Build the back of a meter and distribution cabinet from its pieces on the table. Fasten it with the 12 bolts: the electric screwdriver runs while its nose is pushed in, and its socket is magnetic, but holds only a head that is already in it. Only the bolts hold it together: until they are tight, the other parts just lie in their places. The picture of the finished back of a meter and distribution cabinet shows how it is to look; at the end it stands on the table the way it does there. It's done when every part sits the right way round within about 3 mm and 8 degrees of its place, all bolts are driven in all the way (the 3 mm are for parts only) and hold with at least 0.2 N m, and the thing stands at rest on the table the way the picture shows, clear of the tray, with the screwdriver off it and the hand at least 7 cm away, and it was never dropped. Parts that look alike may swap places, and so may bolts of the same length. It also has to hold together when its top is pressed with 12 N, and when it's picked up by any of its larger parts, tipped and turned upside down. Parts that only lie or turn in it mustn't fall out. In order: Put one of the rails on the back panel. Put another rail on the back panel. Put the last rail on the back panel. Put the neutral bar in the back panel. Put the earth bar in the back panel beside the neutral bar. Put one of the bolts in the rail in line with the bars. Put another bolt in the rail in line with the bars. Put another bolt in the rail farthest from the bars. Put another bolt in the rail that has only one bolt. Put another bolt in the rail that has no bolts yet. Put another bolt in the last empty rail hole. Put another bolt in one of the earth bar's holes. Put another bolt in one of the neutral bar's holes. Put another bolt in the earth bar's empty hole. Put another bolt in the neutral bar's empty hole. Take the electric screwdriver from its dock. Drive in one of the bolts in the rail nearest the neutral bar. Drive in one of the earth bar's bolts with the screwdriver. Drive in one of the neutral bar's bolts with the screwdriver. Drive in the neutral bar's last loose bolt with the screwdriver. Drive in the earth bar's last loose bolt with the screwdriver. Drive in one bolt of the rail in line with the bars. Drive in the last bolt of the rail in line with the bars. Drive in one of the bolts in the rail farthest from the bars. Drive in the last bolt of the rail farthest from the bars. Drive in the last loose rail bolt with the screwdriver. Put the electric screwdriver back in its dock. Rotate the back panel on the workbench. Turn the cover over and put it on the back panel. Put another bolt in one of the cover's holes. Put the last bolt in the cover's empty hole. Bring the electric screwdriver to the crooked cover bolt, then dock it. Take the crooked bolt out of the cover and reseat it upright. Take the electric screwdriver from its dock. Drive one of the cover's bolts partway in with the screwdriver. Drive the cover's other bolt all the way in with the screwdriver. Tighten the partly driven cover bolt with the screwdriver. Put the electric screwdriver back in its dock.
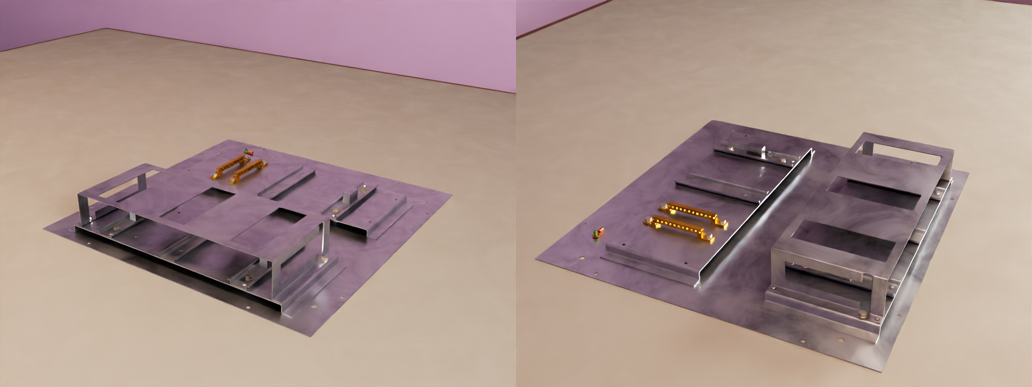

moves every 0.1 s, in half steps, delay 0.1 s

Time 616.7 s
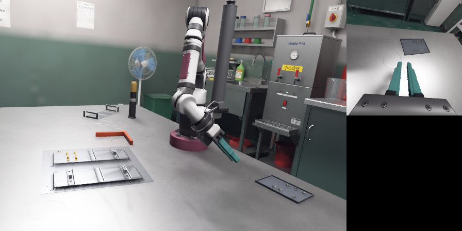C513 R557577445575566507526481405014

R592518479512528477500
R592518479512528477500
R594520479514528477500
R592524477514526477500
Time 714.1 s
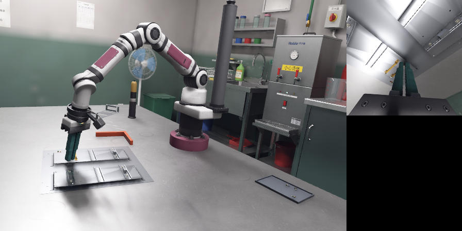C513 R421590450481598509451499413005

R500504498
R500504498500500500500
R500504500
hold
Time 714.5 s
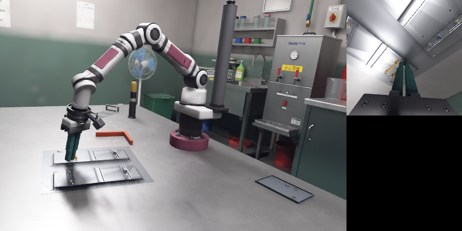C513 R421590450481598510450499413005

R500504502
hold
hold
R498504500
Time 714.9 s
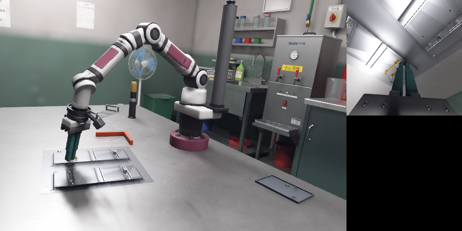C513 R421590450481598510451499413005

hold
R500504500
hold
hold
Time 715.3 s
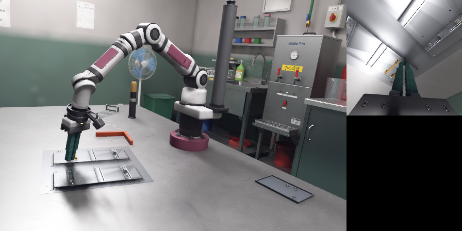C513 R421590450481598510450499413005

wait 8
R500504498
hold
R502504500
hold
R500504502
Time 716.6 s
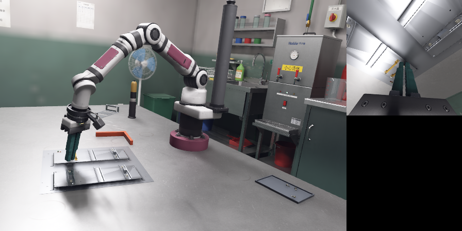C513 R421590450481598510450499413005

hold
R498504502
R498504500
hold
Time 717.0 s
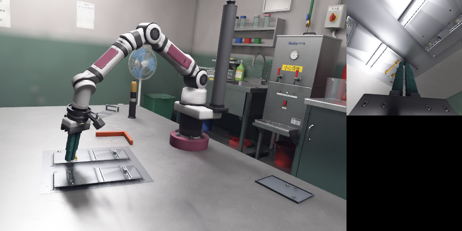C513 R421590450481598510451499413004

R500504498
R500504500
hold
hold
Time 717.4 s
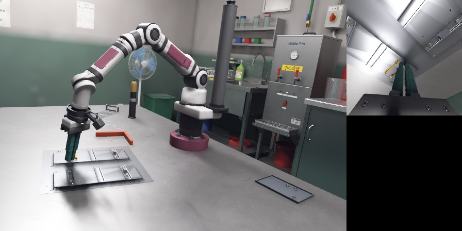C513 R421590450481598510450499413004

hold
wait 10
R500504500500500500509
R500502500
R500500500
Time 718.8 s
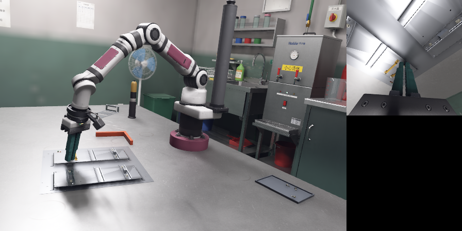C513 R421590450481598510451499413005

hold
R500500500500500500509
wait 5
R500500500500500500514
R500500500500500500508
hold
R500500500500500500497
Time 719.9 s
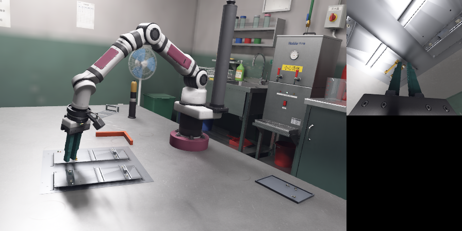C513 R421590450481598510451499413019

R500500500500500500497
hold
hold
hold
